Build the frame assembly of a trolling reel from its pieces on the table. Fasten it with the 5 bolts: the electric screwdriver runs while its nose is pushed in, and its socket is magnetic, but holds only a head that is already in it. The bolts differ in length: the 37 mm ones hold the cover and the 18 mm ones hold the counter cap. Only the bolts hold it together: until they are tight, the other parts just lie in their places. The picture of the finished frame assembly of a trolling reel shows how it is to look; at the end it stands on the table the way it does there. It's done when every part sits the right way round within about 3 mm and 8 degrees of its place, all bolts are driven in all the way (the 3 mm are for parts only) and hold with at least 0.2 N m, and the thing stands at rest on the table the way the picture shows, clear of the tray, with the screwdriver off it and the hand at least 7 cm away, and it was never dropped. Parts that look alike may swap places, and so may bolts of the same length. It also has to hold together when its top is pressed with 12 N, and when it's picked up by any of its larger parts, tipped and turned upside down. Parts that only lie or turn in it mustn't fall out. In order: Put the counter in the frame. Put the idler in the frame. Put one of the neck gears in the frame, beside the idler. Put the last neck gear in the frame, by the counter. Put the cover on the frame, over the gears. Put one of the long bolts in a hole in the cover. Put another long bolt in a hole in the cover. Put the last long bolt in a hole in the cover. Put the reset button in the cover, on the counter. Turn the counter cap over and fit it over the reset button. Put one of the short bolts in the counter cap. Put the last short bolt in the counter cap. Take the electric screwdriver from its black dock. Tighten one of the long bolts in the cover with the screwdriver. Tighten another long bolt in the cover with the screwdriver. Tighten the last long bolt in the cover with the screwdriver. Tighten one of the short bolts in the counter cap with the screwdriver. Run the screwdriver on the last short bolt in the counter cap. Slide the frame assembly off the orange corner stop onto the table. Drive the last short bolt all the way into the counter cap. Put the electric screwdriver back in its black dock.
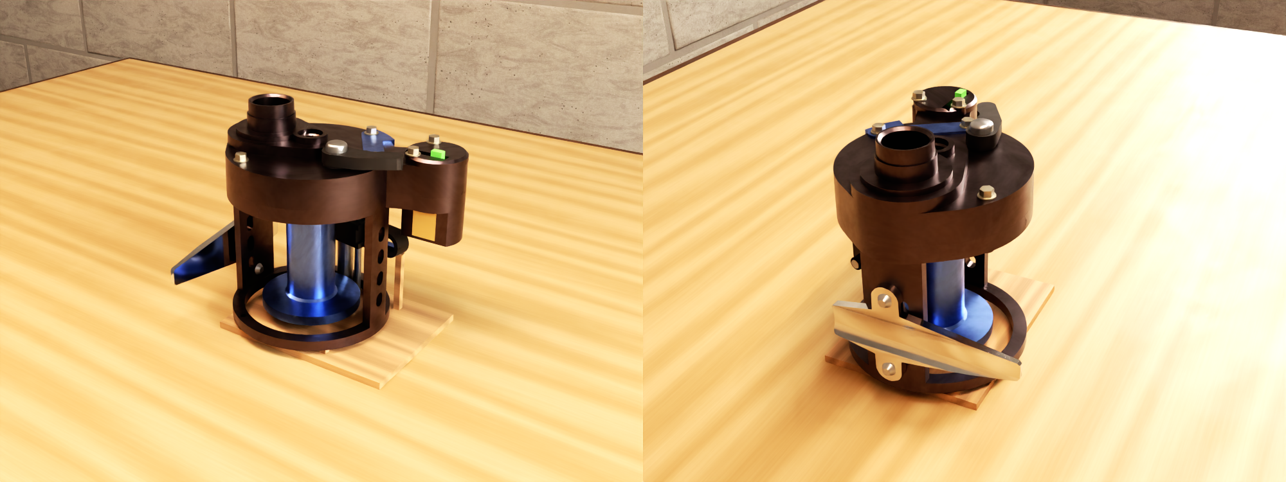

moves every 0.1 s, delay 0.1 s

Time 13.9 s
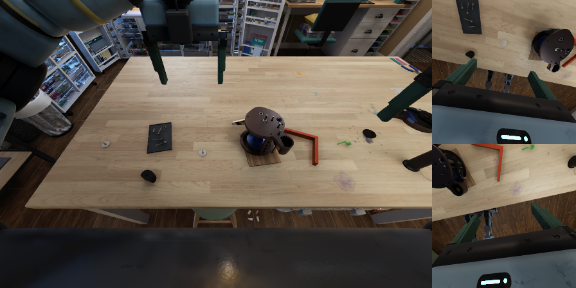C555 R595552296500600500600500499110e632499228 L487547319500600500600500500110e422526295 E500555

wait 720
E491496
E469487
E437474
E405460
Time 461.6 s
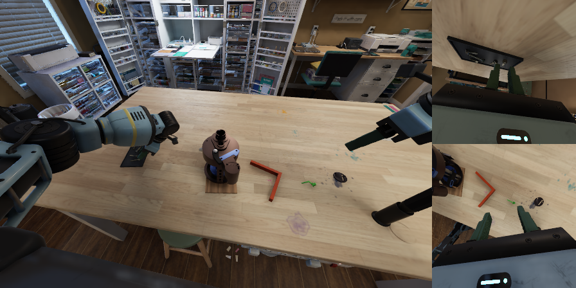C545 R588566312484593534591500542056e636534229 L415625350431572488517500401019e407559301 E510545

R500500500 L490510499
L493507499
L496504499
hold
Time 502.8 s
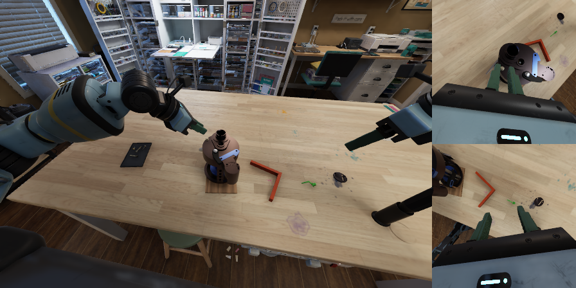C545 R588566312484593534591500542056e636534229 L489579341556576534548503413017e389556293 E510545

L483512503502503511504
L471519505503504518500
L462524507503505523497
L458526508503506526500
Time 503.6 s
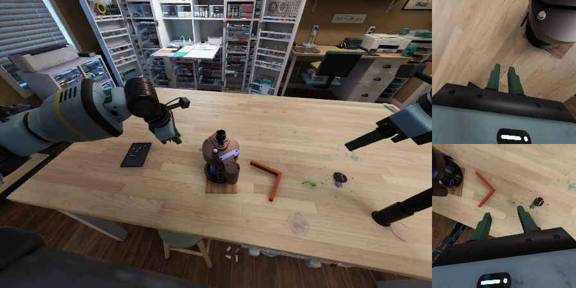C545 R588566312484593534591500542056e636534229 L460597346508594533522530407018e388551292 E510545

L455524507496507527500
L455524507495508527500
L456523507493508527500
L457523506492507526500e510500506
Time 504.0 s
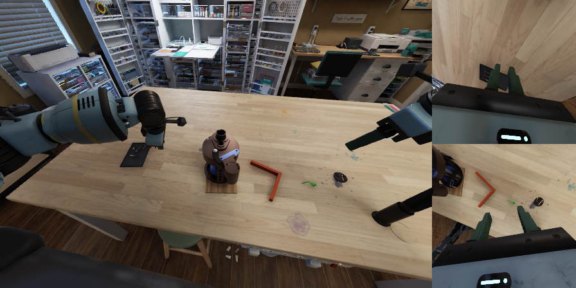C545 R588566312484593534591500542056e636534229 L439608349473592528498529404018e390552294 E510545

L458523506491506526500
L459521506490506525500
L462520505490505522500
L471515504493504517500
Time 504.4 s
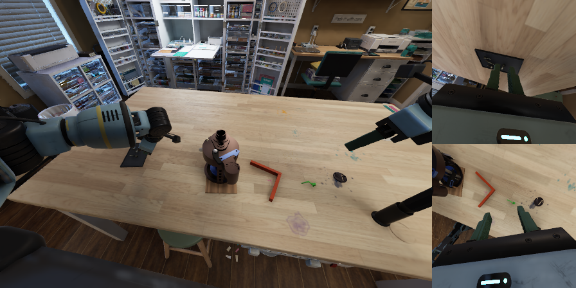C545 R588567312484593534591500542056e636534229 L421618352443580519481510402018e395555296 E510545

L481509503495503512500
L490504502
L497502501499500502500
hold
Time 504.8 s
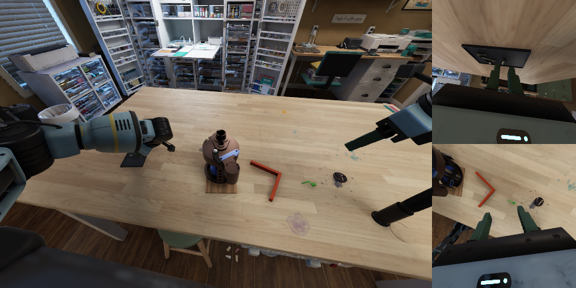C545 R588567312484593534591500542056e636534229 L413621353432571517477500403018e397556297 E510545

hold
hold
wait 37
L499500500
L495505501
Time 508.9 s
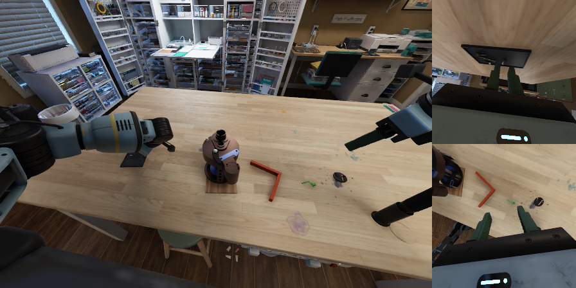C545 R588567312484593534591500542056e636534229 L414621353432571516477500403018e397556297 E510545

L490510502501500500500
L488512503
L488511503
L490510502
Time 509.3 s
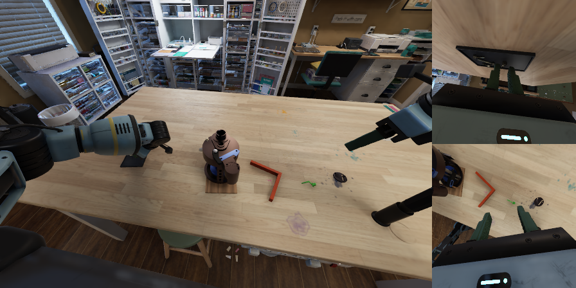C545 R588567312484593534591500542056e636534229 L409626354432571517477501403018e396558296 E510545

L491509501
L494505501
hold
hold
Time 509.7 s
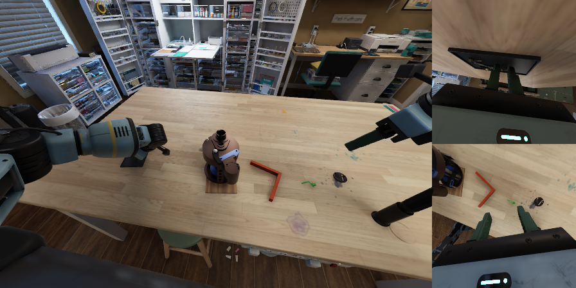C545 R588567312484593534591500542056e636534229 L406629355432571517477501403018e395559296 E510545

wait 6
L500500500500500500482
L500501500
hold
hold
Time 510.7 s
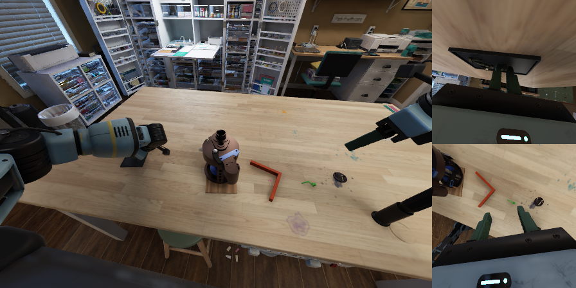C545 R588567312484593534591500542056e636534229 L406628355432571517477501403011e395559296 E510545

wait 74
L500499500
L501491500499500499500e498492501
L504480500500500498500
L512472498501499496500
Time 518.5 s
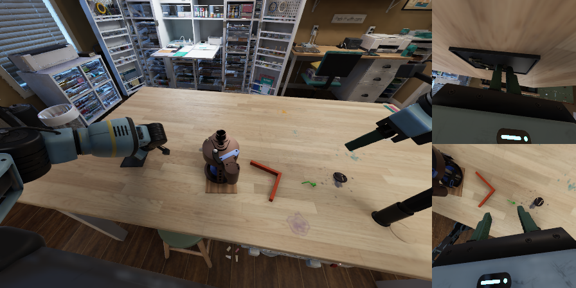C545 R588566311484593534591500542056e636534229 L407625355432572517477501403011e394556295 E510545

L521470496501498493500
L530471495501497491500
L535472493502497489500
L538473492502497489500
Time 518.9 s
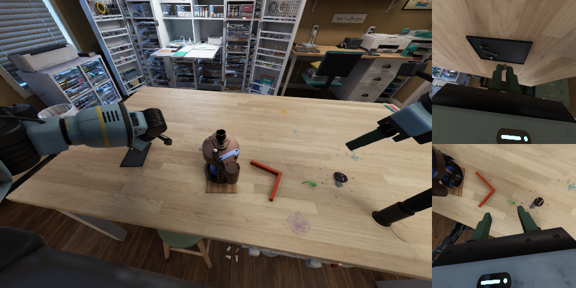C545 R588566311484593534591500542056e636534229 L417612353441579517480505402011e393551296 E510545

L538473491501497488500e506488504
L540474492501497488500
L541476492501497488500
L541478491501496487500
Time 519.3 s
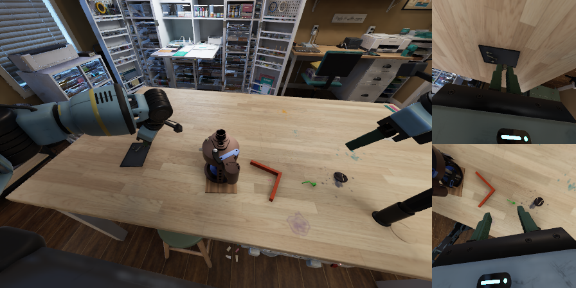C545 R588566311484593534591500542056e636534229 L435601349455588516486511402011e397547298 E510545

L541479490501496487500e510486504
L542480489501496487500e511482505
L543481490500496486500
L544484489499496486500
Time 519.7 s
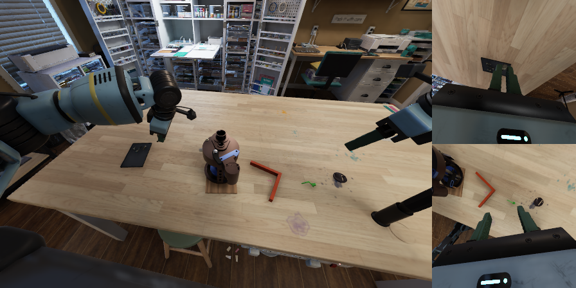C545 R588566311484593533591500542056e636534229 L453591344472595515494514401011e402541300 E510545

L546481490500495486500
L545485489500495486500e516496505
L546485490500496486500
L547486490499496486500
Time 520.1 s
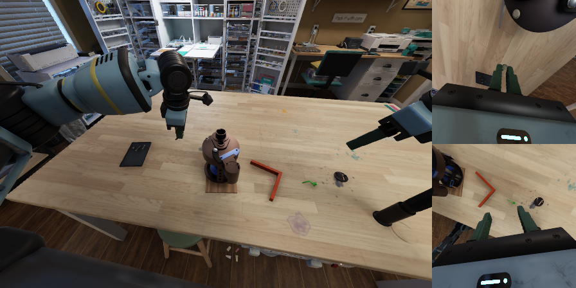C545 R588567312484593534591500542056e636534229 L473584340492599514505515401011e409541303 E510545

L547490488498495486500
L547488489498495485500e517500505
L547491489498495485500
L548494490498495485500
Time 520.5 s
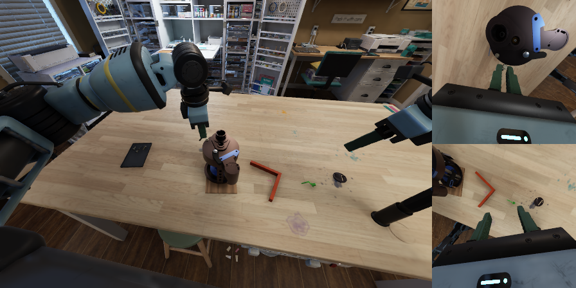C545 R588566312484593534591500542056e636534229 L494579335512599511514510402011e417541305 E510545

L547497490498496485500
L543503491497496487500
L537507492498496488500
L523512495499498493500
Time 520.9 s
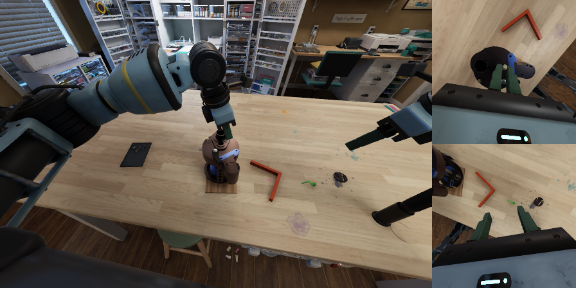C545 R588566312484593534591500542056e636534229 L514579330531595509523502403011e425546306 E510545

L509514498500499497500
L502509500
L500503500
hold
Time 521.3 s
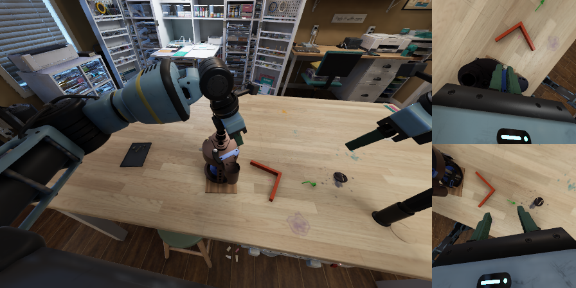C545 R588566312484593534591500542056e636534229 L518583330536593509524501403011e426549306 E510545

hold
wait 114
L499502500499500499500
L499504500
L499505499500500498500
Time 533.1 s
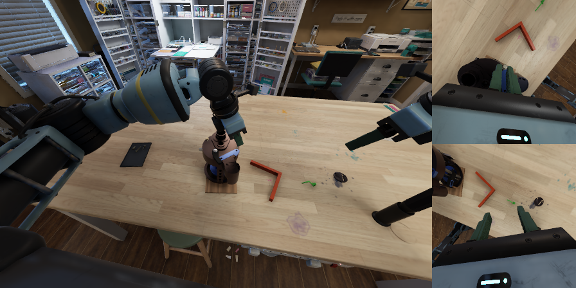C545 R588566312484593534591500542056e636534229 L518584330536593509524500403011e425550306 E510545

L500504499
L501504500
L502503500500500498500
L501502500500500497500
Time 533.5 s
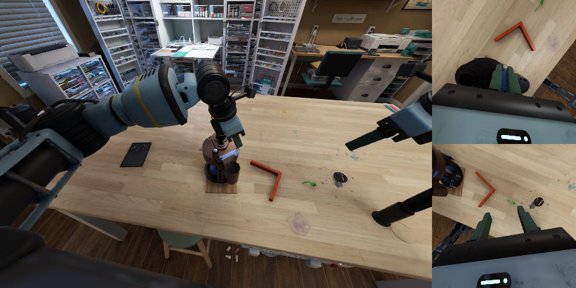C545 R588566312484593534591500542056e636534229 L518585330538592509524500403011e424552306 E510545

L500502500501500495500
L499500500502500493500
L498500500502500491500
L498500500502500490500
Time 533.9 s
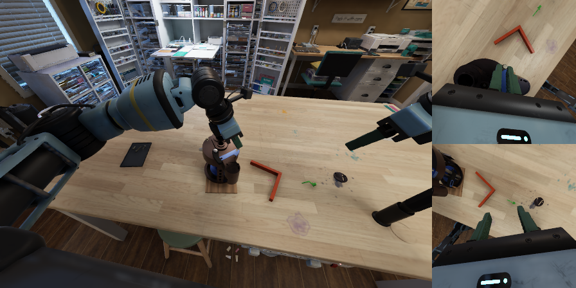C545 R588566312484593534591500542056e636534229 L517586329548587511524499403011e419555305 E510545

L498501500502500491500
L497501500502500491500
L497501500502500491500
L498502500502500492500
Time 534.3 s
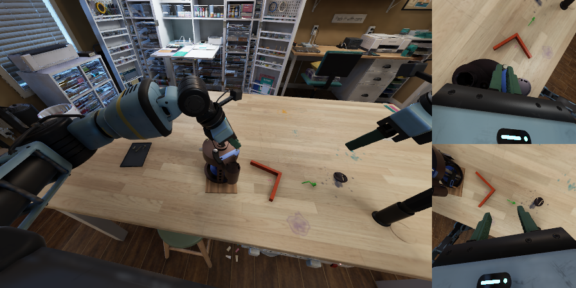C545 R588566312484593534591500542056e636534229 L516586329558580513524499403011e412560302 E510545

L498503500502500495500
L499505500501500498500
L500506500
L500506500
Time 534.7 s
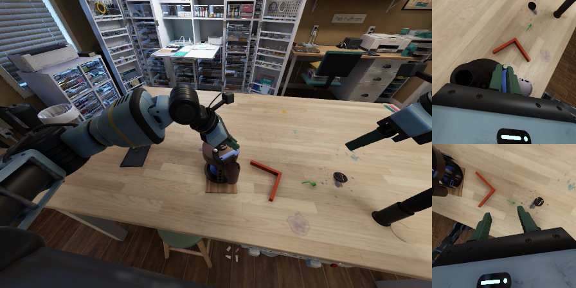C545 R588566312484593534591500542056e636534229 L516588329563576515524499403011e409563301 E510545

L500505500
L500505500
L500505500
L500505500
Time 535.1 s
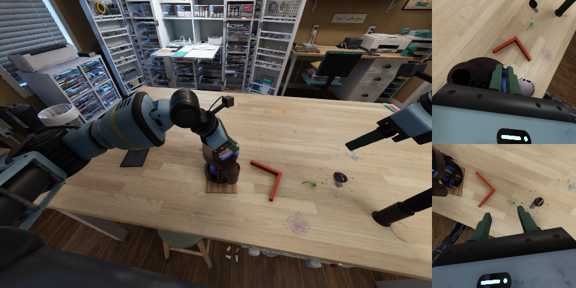C545 R588566312484593534591500542056e636534229 L516590329563576515524499403011e409564301 E510545

L500504501
hold
hold
hold
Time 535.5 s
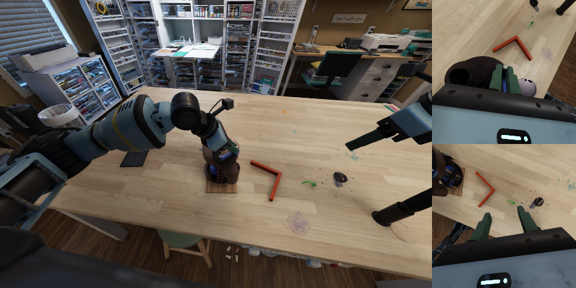C545 R588566312484593534591500542056e636534229 L516591329563576515524499403011e409565301 E510545

hold
hold
L500500500500500500514
L500500500500500500506
hold
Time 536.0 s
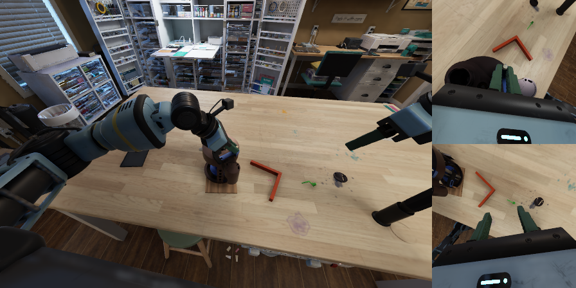C545 R588566312484593534591500542056e636534229 L516591329563576515524499403021e409565301 E510545

hold
hold
hold
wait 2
L498497500
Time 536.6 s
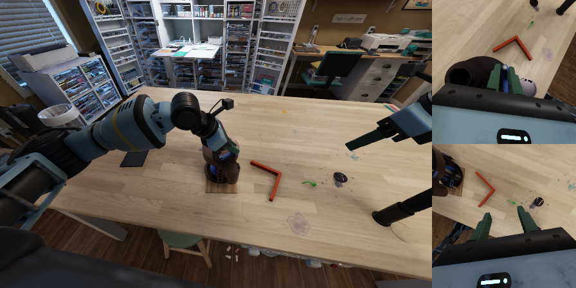C545 R588566312484593534591500542056e636534229 L516591329563576515524499403017e409565301 E510545

L495492499
L494485499
L497477500
L499474501
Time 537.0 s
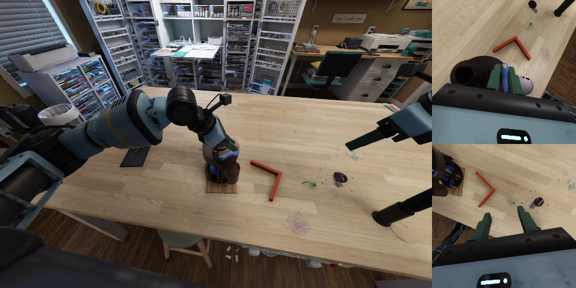C545 R588566312484593534591500542056e636534229 L514585329563576515524499403017e408562301 E510545

L500478500
L500486500
hold
hold
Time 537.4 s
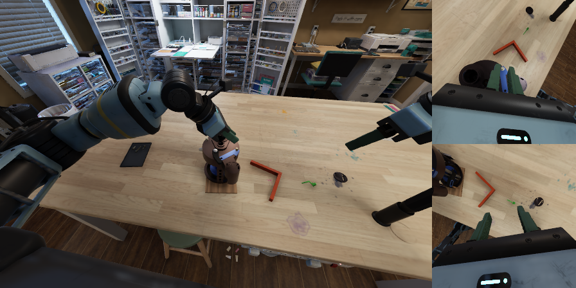C545 R588566312484593534591500542056e636534229 L514578329563576515524499403017e409559302 E510545

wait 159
B500501500
B500505500
B500511500
B500518500
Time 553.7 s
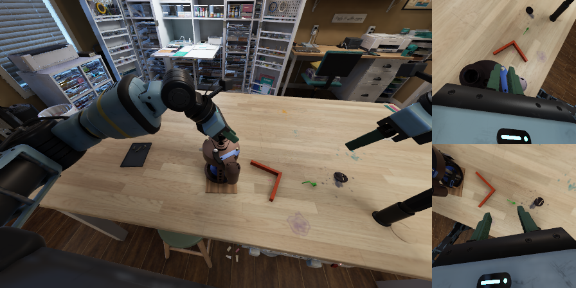C545 R588566312484593534591500542056e635534230 L514578329563576515524499403017e407559302 E510545

B500523500
B500527500
B499530501
B499533501
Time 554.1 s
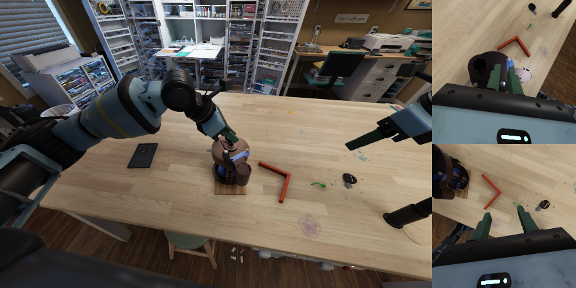C545 R588566312484593534591500542056e634534230 L514578329563576515524499403017e407559302 E510545

B500535500
B500535500
B500534500
B500533500
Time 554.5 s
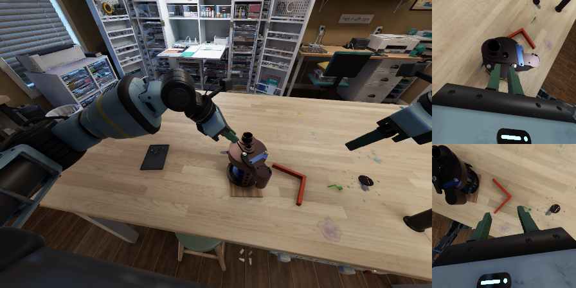C545 R588566311484593534591500542056e635534229 L514578329563576515524499403017e407559302 E510545

B499530500
B499526501
B500522501
B500517500
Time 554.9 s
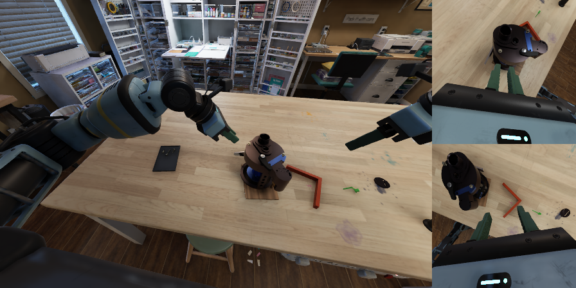C545 R588566312484593534591500542056e636534230 L514578329563576515524499403017e408559302 E510545

B500511500
B500505500
hold
hold
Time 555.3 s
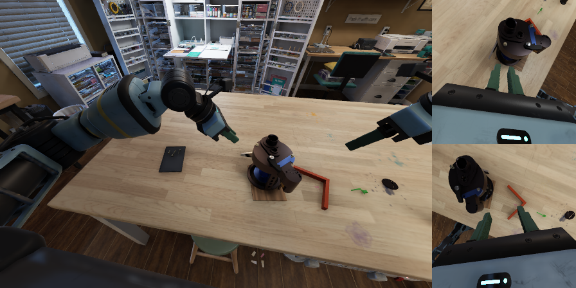C545 R588566311484593534591500542056e637534229 L514578329563576515524499403017e409559302 E510545

hold
hold
hold
hold
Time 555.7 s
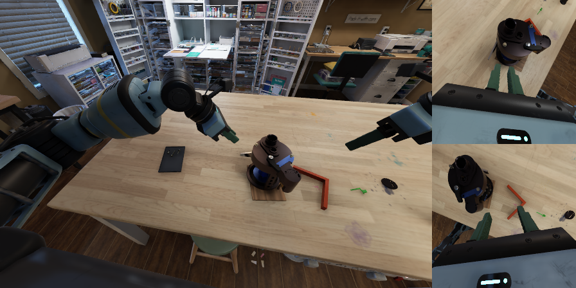C545 R588566312484593534591500542056e636534229 L514578329563576515524499403017e409559302 E510545

hold
hold
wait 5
L497502501503502501500
L491506503508505503500
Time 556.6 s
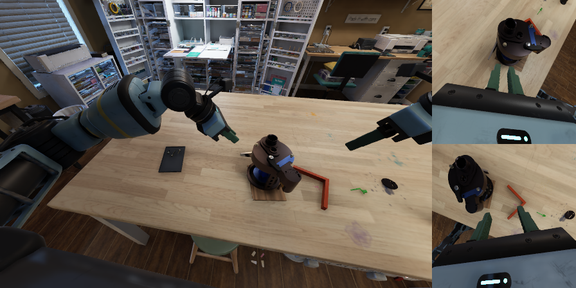C545 R588566312484593534591500542056e636534229 L513578329563576515523501403017e408559302 E510545

L483512505514509505504
L476517506520513508500
L472519507524515510500
L470520509525517512497
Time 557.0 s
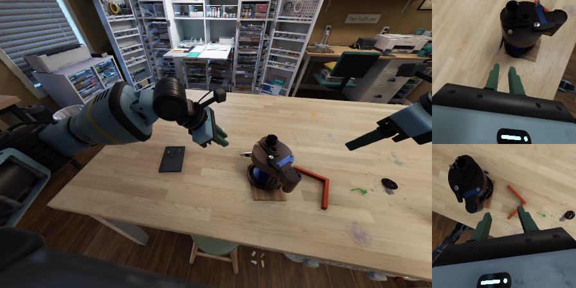C545 R588566312484593534591500542056e636534229 L504585332558577527504530405021e400560298 E510545

L469521510525517513500
L469522511525517514500
L468522510524517516500
L468520509523517517500e478496486
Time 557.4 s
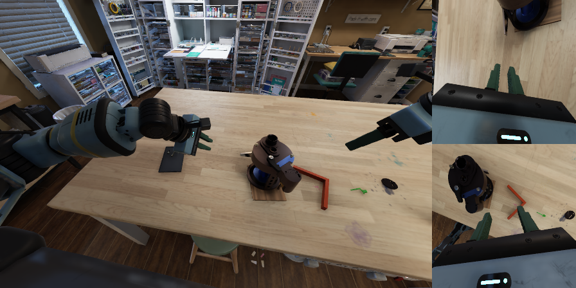C545 R588566312484593534591500542056e636534229 L490595337550576542470560426018e390561292 E510545

L469519509523517518500
L470519509522516519504
L471521507521515519500
L470521508520515521500
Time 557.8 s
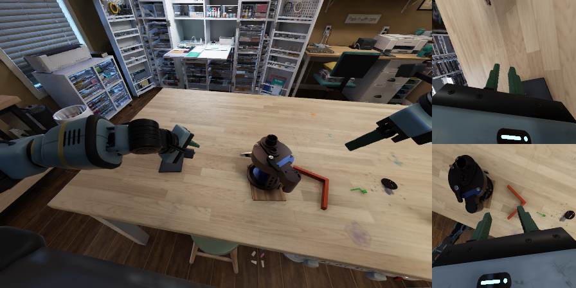C545 R588566312484593534591500542056e636534229 L477604341541572556437567460022e381560286 E510545

L468521508520515522497
L467520509519515523500
L468521509518514524500
L469520509517513525500
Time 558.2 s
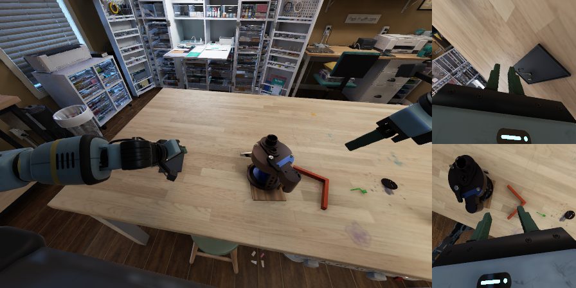C545 R588566312484593534591500542056e636534229 L462613345531567568411546495019e376561281 E510545

L469520508516513525500
L469518508515512524500
L473515507512510521500
L480511505509507516500e497499497
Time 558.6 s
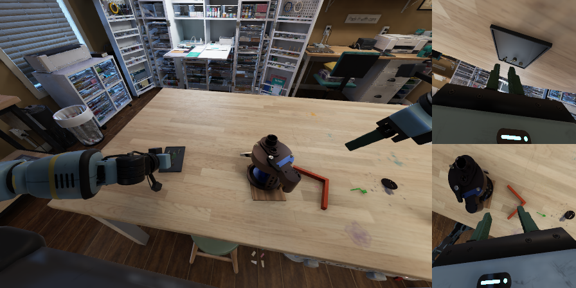C545 R588566312484593534591500542056e636534229 L449620348521560577402510518019e372562276 E510545

L489507503505504509500
L496503502502501504500
hold
hold
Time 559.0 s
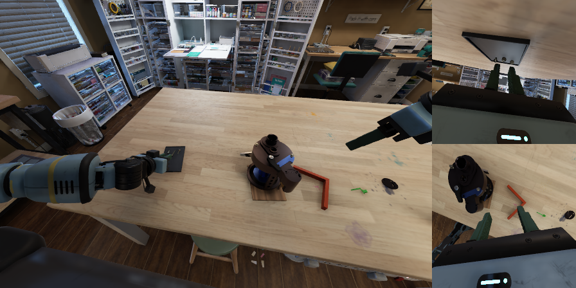C545 R588566311484593534591500542056e636534229 L447622349518558579402501522019e372561276 E510545

hold
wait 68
L501502503
L503507509
L505510513
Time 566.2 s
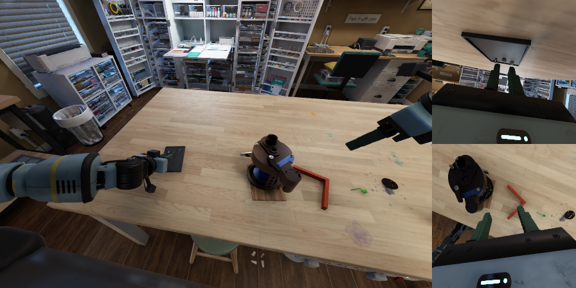C545 R588566311484593534591500542056e636534229 L447623351518558579402501522019e373562277 E510545

L504509513
L504508511
L502508510
L502506507
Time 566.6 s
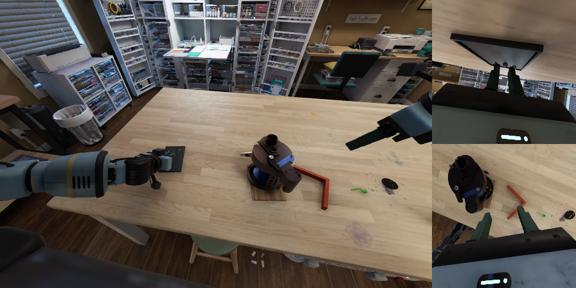C545 R588566311484593534591500542056e636534229 L449627356518558579402501522019e376564280 E510545

hold
L500500501
hold
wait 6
L500500500500500500481
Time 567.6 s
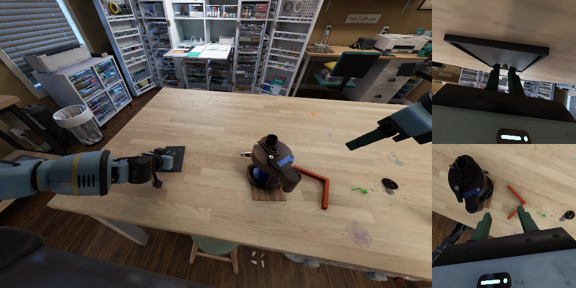C545 R588566311484593534591500542056e636534229 L449627357518558579402501522019e377565281 E510545

hold
L499500500
hold
hold
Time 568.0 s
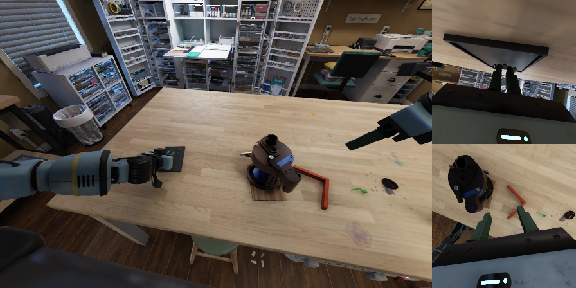C545 R588566311484593534591500542056e636534229 L449627357518558579402501522011e377565281 E510545

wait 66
R504500498 L501495500
R512499494 L502484500
R522499489 L508474497498498497500
R532500485 L518469493493495494500
